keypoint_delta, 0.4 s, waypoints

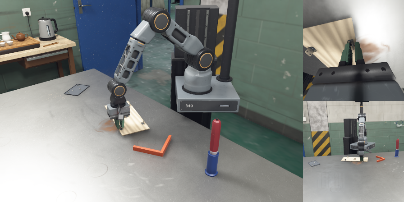R -162 687 1069, -1 100 -2, -92 -1 -40, 11. Base. Camera 1477, -1 47 88, 100 2 0

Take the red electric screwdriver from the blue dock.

R497469503504500503504501503 B500500500
